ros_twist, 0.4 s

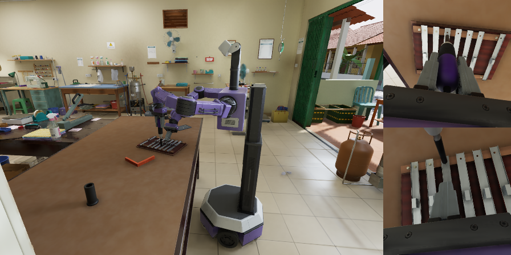R 483 196 62, 10 70 -71, 99 -14 0, 0. L 493 266 192, 0 -1 -100, 97 -23 1, 30. Base. Camera -65 1325 581, 29 -90 -33, -95 -30 0

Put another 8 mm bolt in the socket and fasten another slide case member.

right_twist: {linear: {x: -0.005, y: 0.001, z: -0.010}, angular: {x: 0.00, y: 0.00, z: 0.00}}
right_gripper: {position: 0.000}
left_twist: {linear: {x: 0.001, y: 0.019, z: -0.002}, angular: {x: 0.00, y: 0.00, z: 0.00}}
left_gripper: {position: 0.000}
cmd_vel: {linear: {x: 0.000, y: 0.000}, angular: {z: 0.000}}
